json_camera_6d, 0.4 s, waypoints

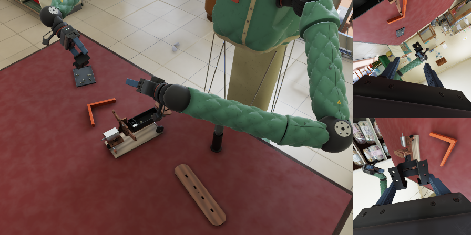R -394 -260 1303, 63 78 6, -40 25 88, 82. L -143 -117 1107, -70 -27 66, -63 -21 -75, 64. Camera 1057, 0 -67 -74
{"right": {"position": [-0.394, -0.260, 1.303], "rotation": [-0.672, 0.575, -0.466, -0.396, 0.253, 0.883], "gripper": 0.082}, "left": {"position": [-0.143, -0.117, 1.107], "rotation": [-0.337, 0.941, 0.021, -0.630, -0.208, -0.748], "gripper": 0.064}}

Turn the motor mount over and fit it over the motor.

{"right": {"position": [-0.312, -0.250, 1.231], "rotation": [-0.708, 0.698, -0.106, 0.025, 0.174, 0.984], "gripper": 0.071}, "left": {"position": [-0.121, -0.152, 1.088], "rotation": [-0.323, 0.900, 0.294, -0.580, 0.057, -0.812], "gripper": 0.064}}
